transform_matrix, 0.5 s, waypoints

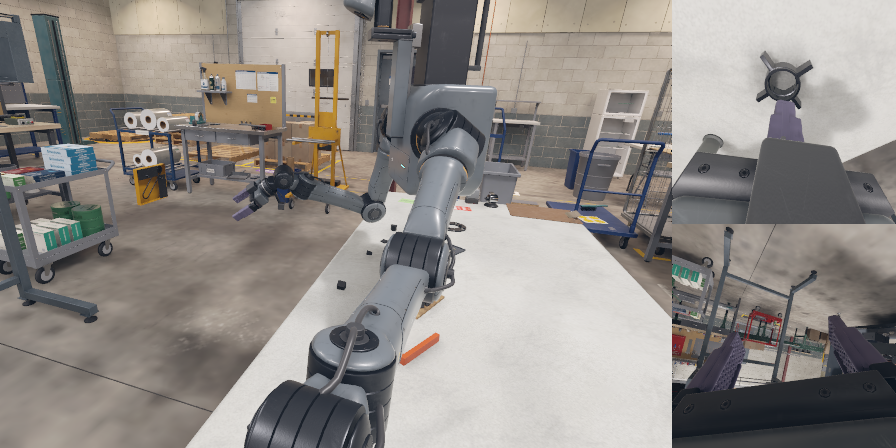R 592 -279 138, 81 -9 -58, -14 93 -35, 94. L 342 832 120, -1 -2 -100, 96 28 -1, 0. Base. Camera 348 1012 549, -8 -94 -34, -100 8 4
right matrix: -0.569 -0.141 0.810 0.592 -0.363 0.927 -0.093 -0.279 -0.738 -0.347 -0.578 0.138; gripper: 0.094
left matrix: -0.285 0.958 -0.008 0.342 0.958 0.285 -0.015 0.832 -0.012 -0.012 -1.000 0.120; gripper: 0.000
base: 0.000 0.000 0.000

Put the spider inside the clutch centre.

right matrix: -0.569 -0.141 0.810 0.592 -0.363 0.927 -0.093 -0.279 -0.738 -0.348 -0.578 0.138
left matrix: -0.285 0.959 -0.007 0.343 0.959 0.285 -0.015 0.831 -0.013 -0.011 -1.000 0.100
